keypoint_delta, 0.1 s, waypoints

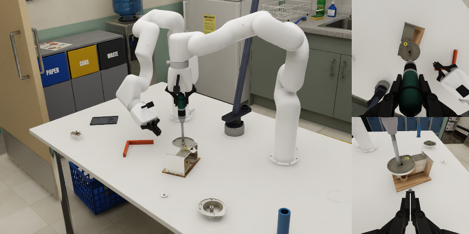R -128 832 1655, 61 47 -64, -73 2 -68, 2. L -8 658 1583, 0 100 0, -99 0 17, 33. Camera 953, -2 42 91, 100 5 0

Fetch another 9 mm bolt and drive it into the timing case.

R499501499497499498504499504 L501501499530500496465500508
